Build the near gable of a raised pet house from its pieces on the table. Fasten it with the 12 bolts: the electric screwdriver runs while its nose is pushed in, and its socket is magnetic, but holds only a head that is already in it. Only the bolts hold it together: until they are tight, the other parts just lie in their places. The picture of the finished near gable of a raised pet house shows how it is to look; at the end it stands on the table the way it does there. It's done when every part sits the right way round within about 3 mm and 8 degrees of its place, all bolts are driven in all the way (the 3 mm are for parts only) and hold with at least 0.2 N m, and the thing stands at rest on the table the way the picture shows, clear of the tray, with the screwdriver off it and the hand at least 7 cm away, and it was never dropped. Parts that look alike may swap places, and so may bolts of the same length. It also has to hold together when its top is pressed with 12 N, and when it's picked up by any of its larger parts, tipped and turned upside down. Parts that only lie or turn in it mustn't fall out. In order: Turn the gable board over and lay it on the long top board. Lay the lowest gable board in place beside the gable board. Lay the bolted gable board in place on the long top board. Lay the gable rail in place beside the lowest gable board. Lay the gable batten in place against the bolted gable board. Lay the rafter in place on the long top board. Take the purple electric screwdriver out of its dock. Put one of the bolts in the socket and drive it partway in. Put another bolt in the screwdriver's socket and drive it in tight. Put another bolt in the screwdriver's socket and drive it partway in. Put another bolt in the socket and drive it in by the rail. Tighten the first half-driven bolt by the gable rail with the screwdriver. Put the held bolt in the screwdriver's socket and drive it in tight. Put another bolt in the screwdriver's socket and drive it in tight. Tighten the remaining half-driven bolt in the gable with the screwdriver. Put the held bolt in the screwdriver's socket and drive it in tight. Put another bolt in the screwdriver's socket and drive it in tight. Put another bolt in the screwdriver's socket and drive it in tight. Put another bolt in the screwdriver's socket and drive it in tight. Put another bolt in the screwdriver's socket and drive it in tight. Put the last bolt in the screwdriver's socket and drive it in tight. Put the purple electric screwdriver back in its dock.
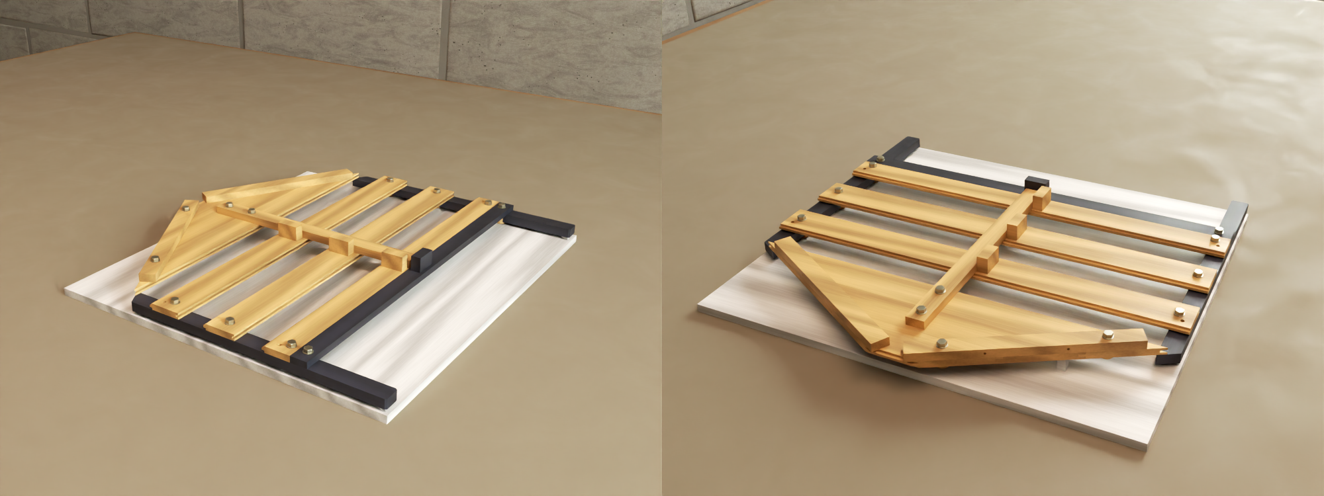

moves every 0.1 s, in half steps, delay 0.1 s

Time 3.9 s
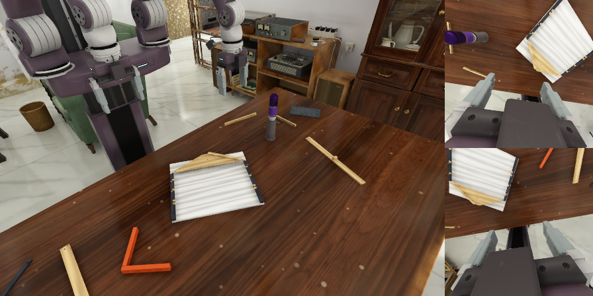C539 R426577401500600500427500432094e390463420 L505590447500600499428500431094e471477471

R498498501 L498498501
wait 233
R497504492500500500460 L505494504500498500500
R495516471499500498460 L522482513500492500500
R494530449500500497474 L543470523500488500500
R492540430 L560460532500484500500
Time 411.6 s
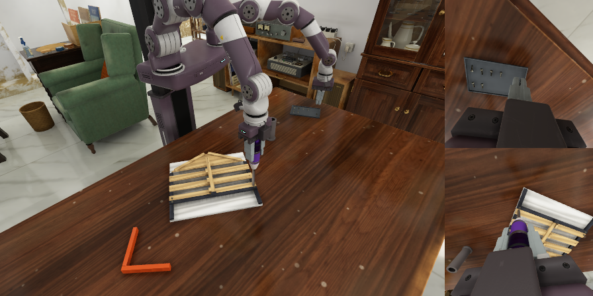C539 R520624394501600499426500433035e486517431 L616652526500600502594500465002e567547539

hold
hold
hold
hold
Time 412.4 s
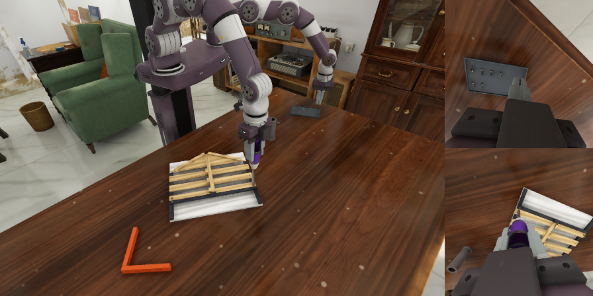C539 R520624394501600499426500433035e486517431 L616652526500600502594500465002e567547539

R493496498504500492500
R485496494508500487500
R479496489509500483500
R472496483511502482500
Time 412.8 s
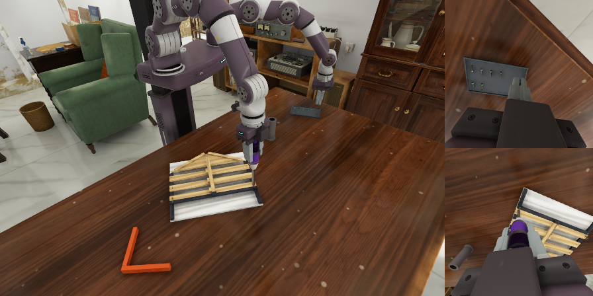C539 R518624393508600503426508433034e482516428 L616652526500600502594500465002e567547539

R467498480513502480500
R464500479514500479500
R460504480516500478500
R460502480517500477500
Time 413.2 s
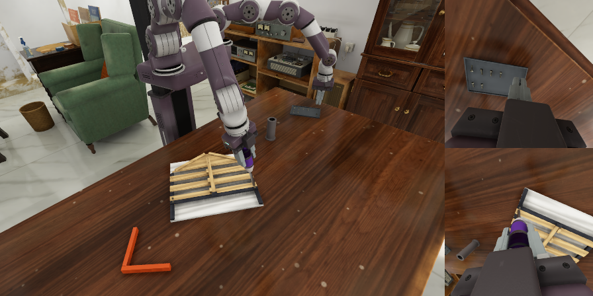C539 R512625389526596513429527435035e472519422 L616653526500600502594500465002e567547539

R466502485514500482500
R480502490509500488500
R486492495505500494500
R492478499
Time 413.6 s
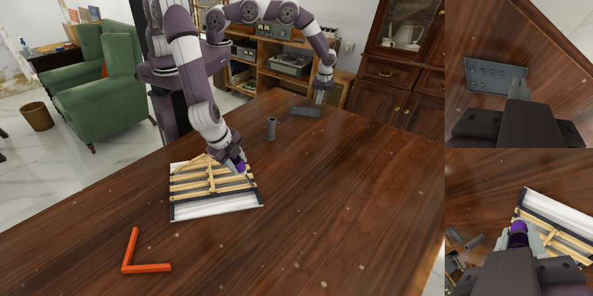C539 R506626385537591521433541438035e466522417 L616652526500600502594500465002e567547539

R498454501498500501500
R507438502496500505500
R520438507494500515500
R531452511488500524500
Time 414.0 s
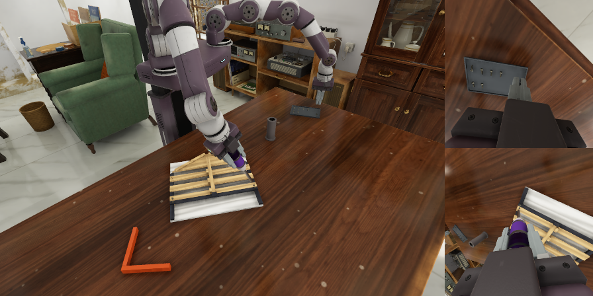C539 R507617385535592520432539438035e467515421 L616652526500600502594500465002e567547539

R538472517483500531500
R542484519481502532500
R543496520480502530500
R540504520479502526500
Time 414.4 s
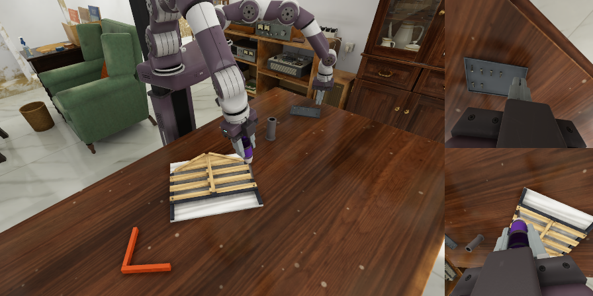C539 R515612388513599508425515435034e478511429 L616653526500600502594500465002e567547539

R526518515485502516500
R513526508493500508500
R504524505
R500512503498500501500
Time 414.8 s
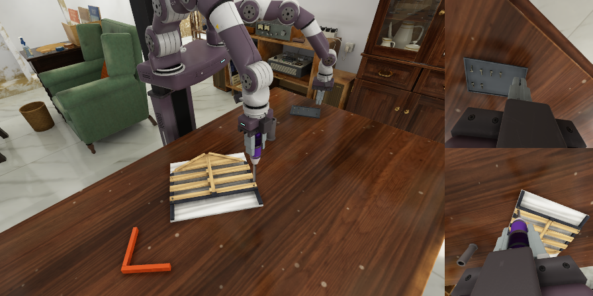C539 R520617391502600500424501435035e484515431 L616653526500600502594500465002e567547539

R498502501
R498500501
hold
hold
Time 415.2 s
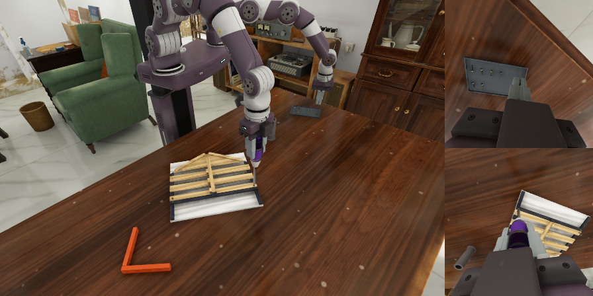C539 R520619391501600499424500435035e485515431 L616652526500600502594500465002e567547539

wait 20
R498498501
R500508500
R502514499
R500512500
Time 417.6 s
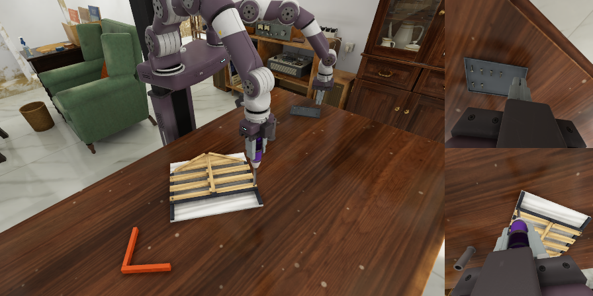C539 R521620390501600499424501435035e485517430 L616652526500600502594500465002e567547539

R498506501
R498504501
R498502501
R497504502
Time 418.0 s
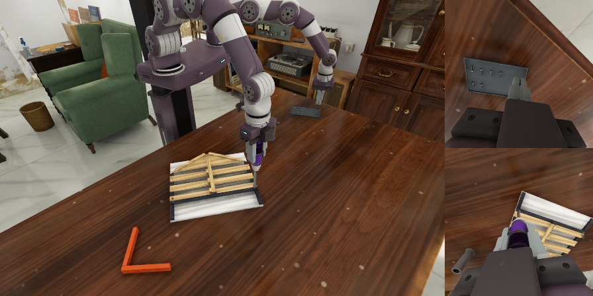C539 R521622390501600499424500435035e486518430 L616652526500600502594500465002e567547539

R497508502
R497510502
R497510502
hold
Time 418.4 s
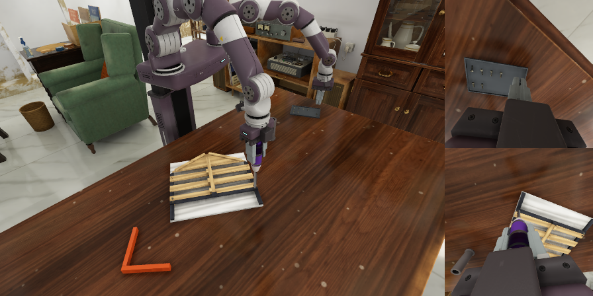C539 R521623390501600499424500435035e486519429 L616652526500600502594500465002e567547539

hold
hold
R498504504
R496504505
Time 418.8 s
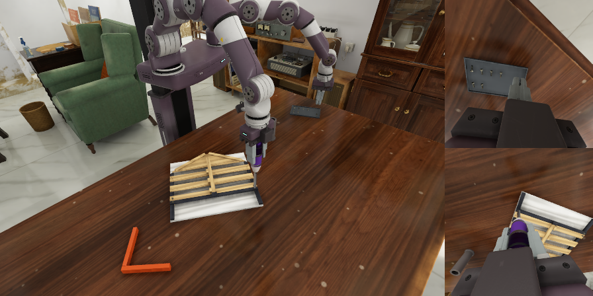C539 R521624390501600499424500435035e486519430 L616653526500600502594500465002e567547539

R495504504
R494504502
hold
R497506500
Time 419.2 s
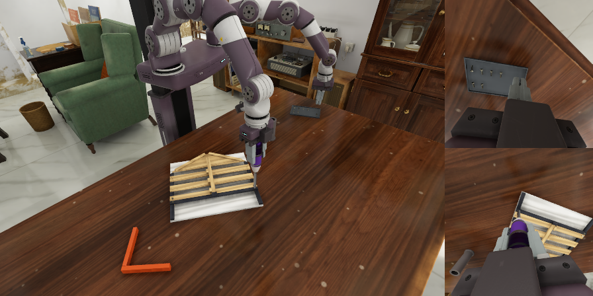C539 R521624390502600499424501435035e486519430 L616653526500600502594500465002e567547539

hold
R498504501
R500504503
R498504504
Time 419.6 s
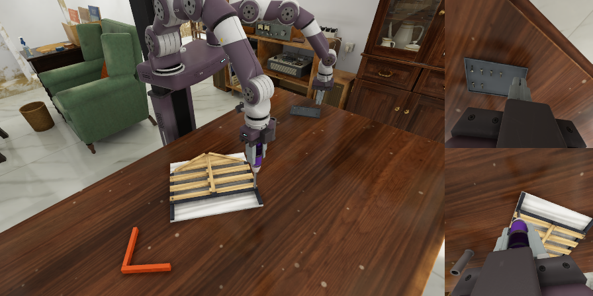C539 R521624390501600499424500435035e486519429 L616652526500600502594500465002e567547539

hold
hold
R497504502
hold
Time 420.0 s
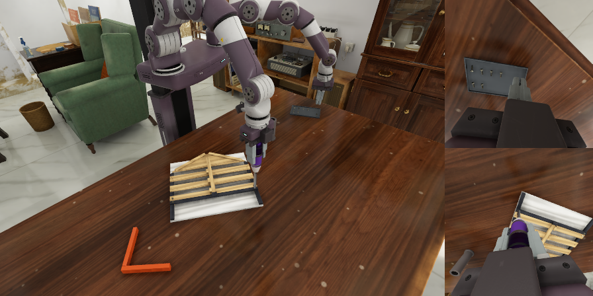C539 R521624390501600499424500435035e486519429 L616652526500600502594500465002e567547539

hold
hold
R497504502
R497506502
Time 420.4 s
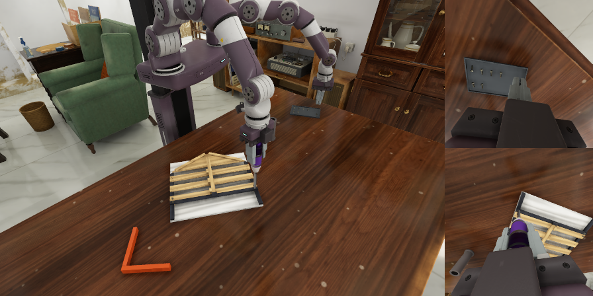C539 R521624390501600499424500435035e486519429 L616652526500600502594500465002e567547539

hold
hold
hold
hold
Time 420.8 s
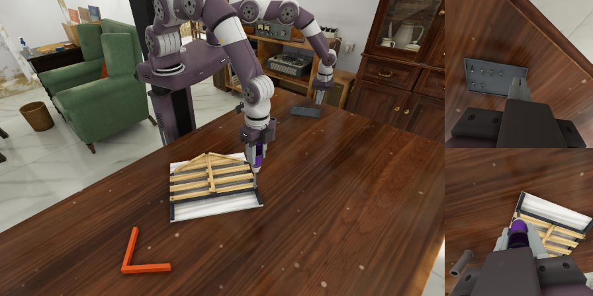C539 R521624390501600499424500435035e486519429 L616652526500600502594500465002e567547539

hold
hold
hold
hold
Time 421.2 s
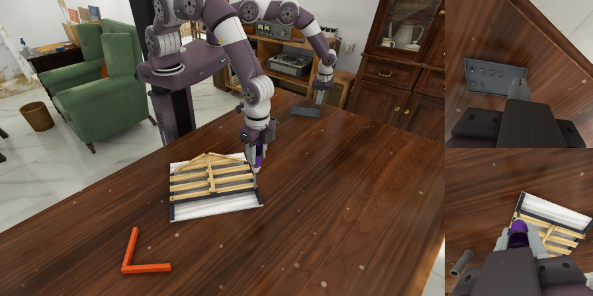C539 R521624390501600499424500435035e486519429 L616652526500600502594500465002e567547539

hold
hold
hold
hold
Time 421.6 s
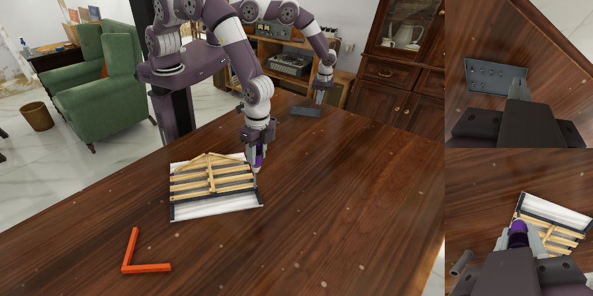C539 R521624390501600499424500435035e486519429 L616652526500600502594500465002e567547539

hold
hold
hold
hold
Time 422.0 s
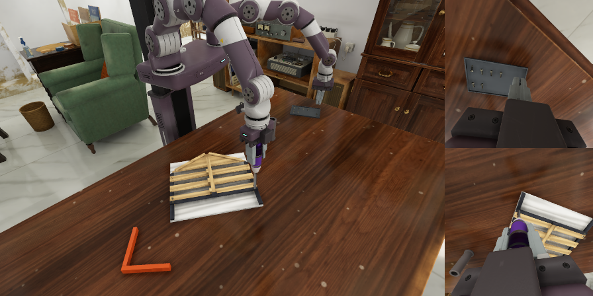C539 R521624390501600499424500435035e486519429 L616652526500600502594500465002e567547539

R497502502
R497496502
R497492502
hold
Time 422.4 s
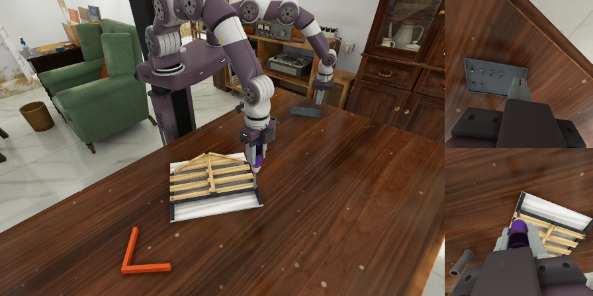C539 R521624390501600499424500435035e486519430 L616653526500600502594500465002e567547539

R500494503
hold
hold
R497494502
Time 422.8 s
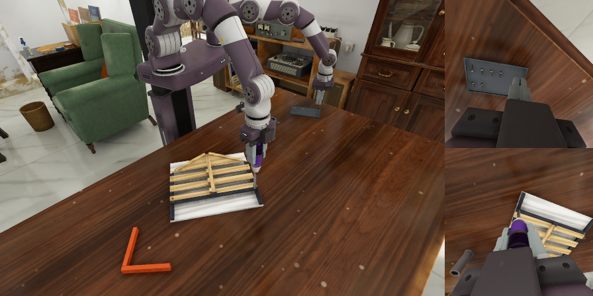C539 R521624390501600499424500435035e486519430 L616652526500600502594500465002e567547539

hold
hold
hold
hold
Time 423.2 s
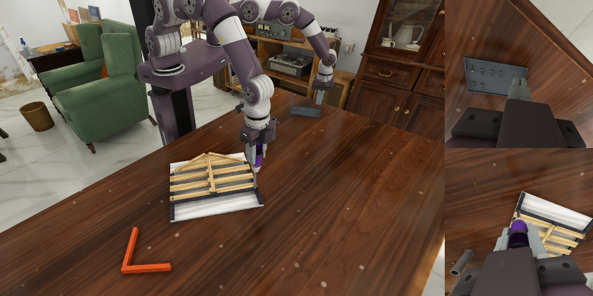C539 R521624390502600499424501435035e486519430 L616652526500600502594500465002e567547539

hold
hold
hold
hold
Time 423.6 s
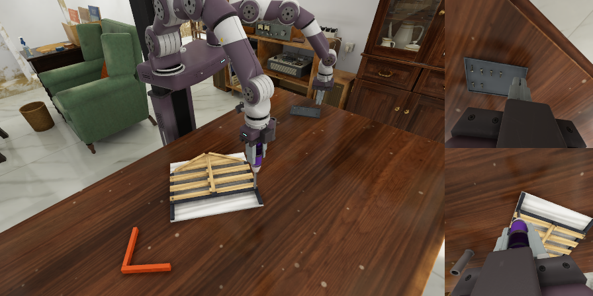C539 R521624390502600499424501435035e486519430 L616652526500600502594500465002e567547539

hold
hold
hold
hold
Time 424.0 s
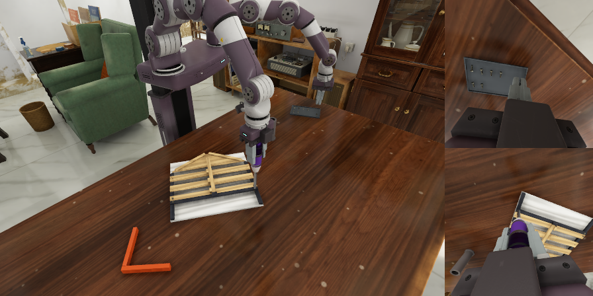C539 R521624390502600499424501435035e486519430 L616652526500600502594500465002e567547539

hold
hold
hold
hold
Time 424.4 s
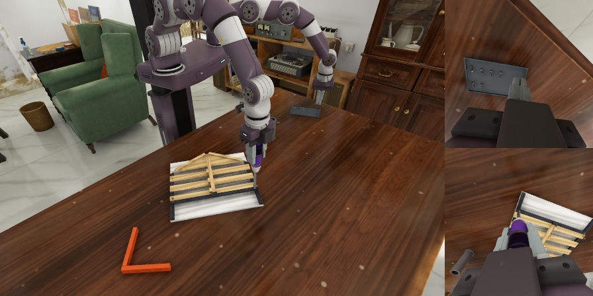C539 R521624390502600499424501435035e486519430 L616652526500600502594500465002e567547539

hold
hold
hold
hold
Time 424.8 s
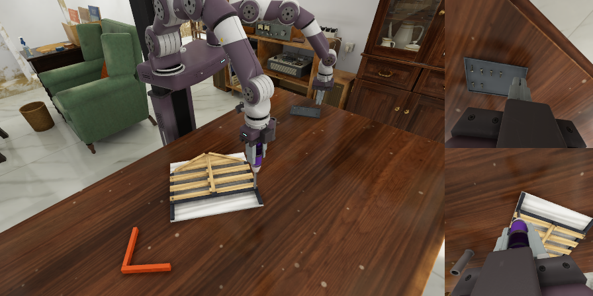C539 R521624390502600499424501435035e486519430 L616652526500600502594500465002e567547539

hold
hold
hold
hold
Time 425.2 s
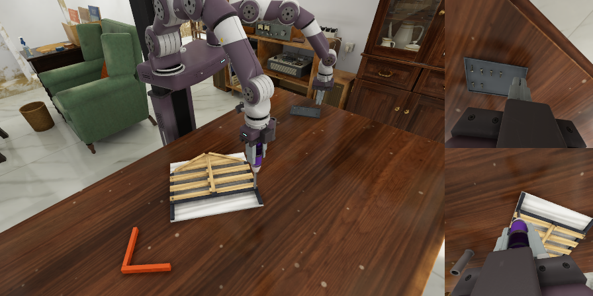C539 R521624390502600499424501435035e486519430 L616652526500600502594500465002e567547539

hold
hold
hold
hold
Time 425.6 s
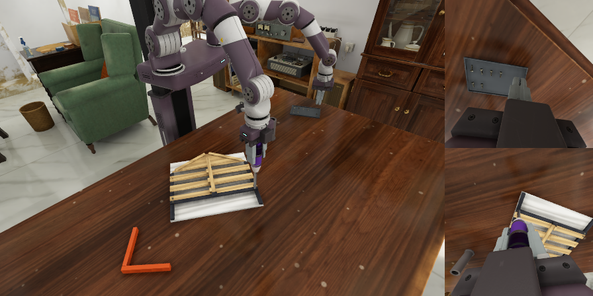C539 R521624390502600499424501435035e486519430 L616652526500600502594500465002e567547539

hold
hold
hold
hold
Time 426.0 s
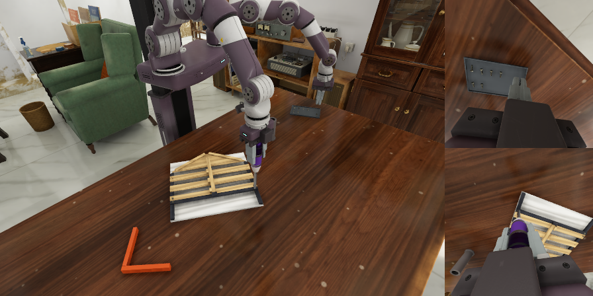C539 R521624390502600499424501435035e486519430 L616652526500600502594500465002e567547539

hold
hold
hold
hold
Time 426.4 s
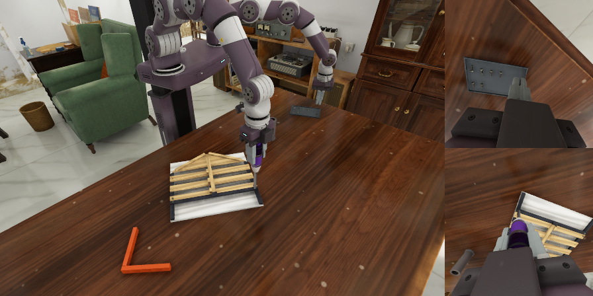C539 R521624390502600499424501435035e486519430 L616652526500600502594500465002e567547539

hold
hold
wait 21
R497494502502500499500 L497490500
R492494499504500495500 L496466498499500498500
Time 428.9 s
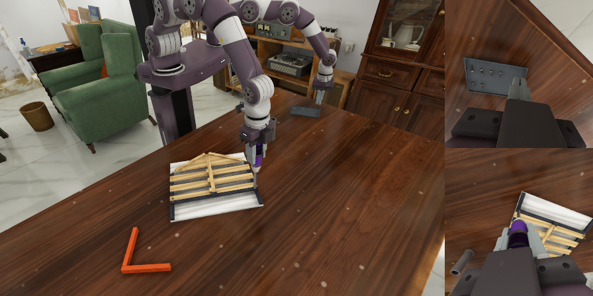C539 R521624390502600499424501435035e486519429 L616652526500600502594500465002e567546539

R484494492507500490500 L490442487494500499500
R478494487508500484500 L471438459486502498500
R469494483511500482500 L451448432476504498500
R464496479514500479500 L436466416470504500500
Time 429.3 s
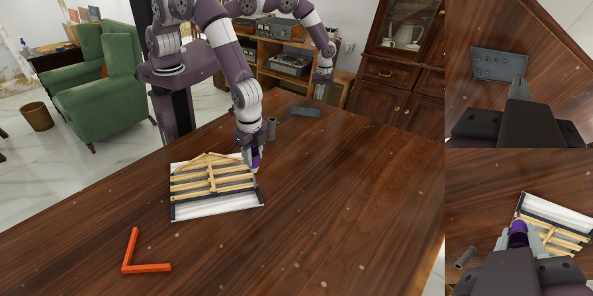C539 R517624388514599506425515435035e480518425 L611641518503600493593495464002e564533537

R463500481516500478500 L431480412466504501500
R461506479516500478500 L423484412465506504500
R464506482516500478500 L418480419465508507500
R469504486512500483500 L413478425463510511500
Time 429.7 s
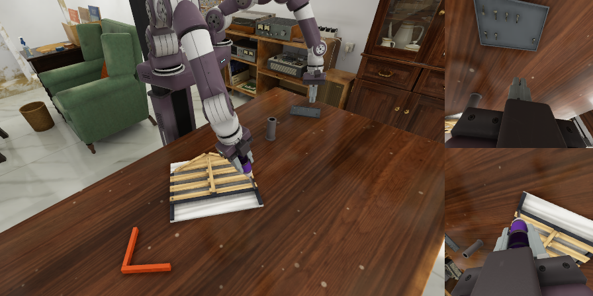C539 R510625383532593518430536439035e470522418 L595637500500595470592488462002e558525533

R478500491508500487500 L410476431462512513500
R488490497 L409478433464514515500
R494478502 L406478436465514517500
R499456506 L402478444466516521500
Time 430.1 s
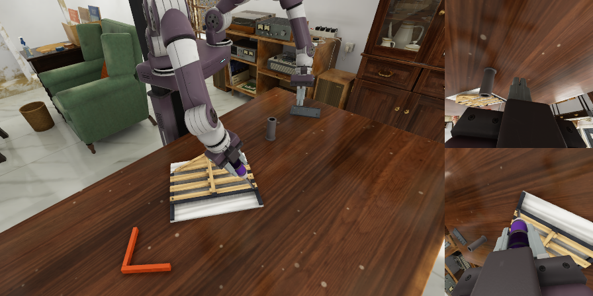C539 R506624381538590520432542440035e466523416 L576633486487585449589487457002e553523531

R507440512502498499500 L404478453469518521500
R525432533502496496500 L423482468476514518500
R544436555501494494500 L447486480484510515500
R556450573502490493500 L470490490490506510500
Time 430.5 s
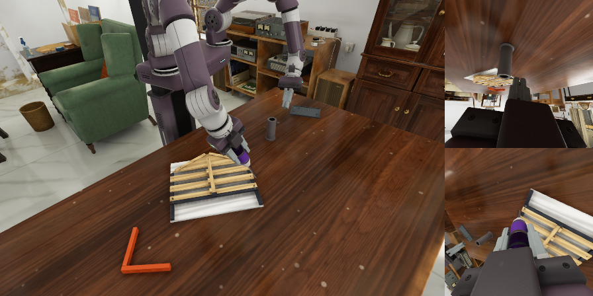C539 R512612387539589522434544438035e467513422 L559629478472573438586491450002e551524528

R559468584506490491500 L485494496494504505500
R558476586506488491500 L492496499
R555476589507488492500
R551474594508488491500
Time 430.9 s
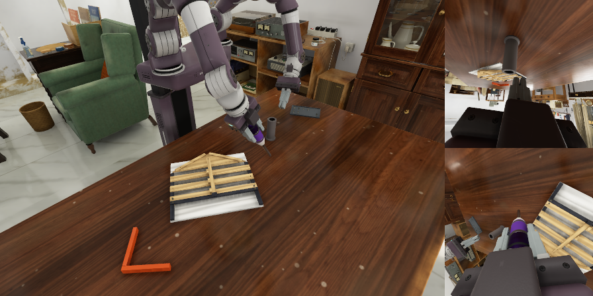C539 R524606405542586528442549435035e473508431 L557629477469571436585491449002e551525528

R547472598508488491500
R541472600508486491500
R536474601508486491500
R530474603511486492500
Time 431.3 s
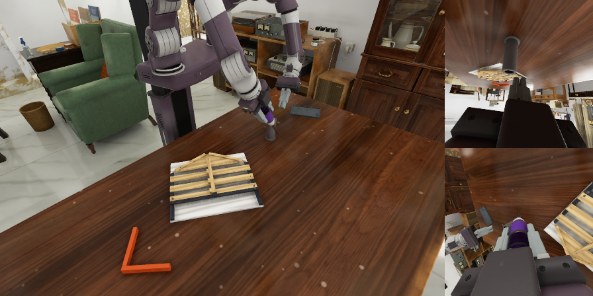C539 R534601425544582536451556433035e477503440 L557629477469571436585491449002e551525528

R524472605512484493500
R516474604511484494500
R511472597511486494500
R504476575510488497500
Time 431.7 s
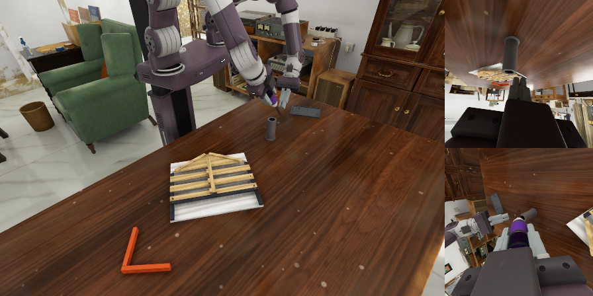C539 R539596446543577547461563433035e479499449 L557629477469571436585492449002e551525528

R499482548508492497500
R499488526506496498500
R498492514
R498496507500498500500
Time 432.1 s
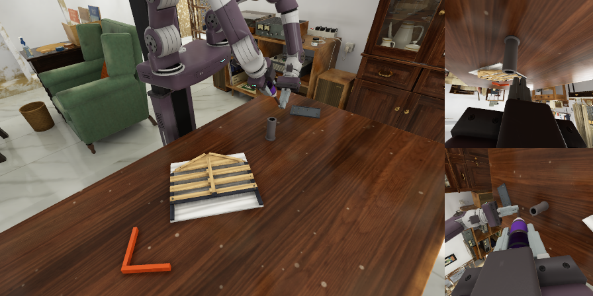C539 R539594453542575551464566434035e479498451 L557629477469571436585491449002e551525528

R498496504
hold
R497496502502500499500
hold
